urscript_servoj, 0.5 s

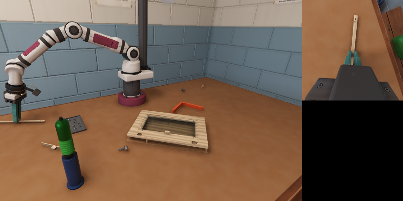R joints 90 62 65 -23 47 24, -26 -575 25, -12 -23 -97, -88 47 0, 7. Camera 873 -397 426, -78 48 -40, 52 86 2
servoj([1.5643, 1.0797, 1.1376, -0.3978, 0.8155, 0.4132])
rq_move(233)

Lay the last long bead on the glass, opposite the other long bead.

servoj([1.4318, 0.9321, 1.2897, -0.4060, 0.8551, 0.5723])
rq_move(255)
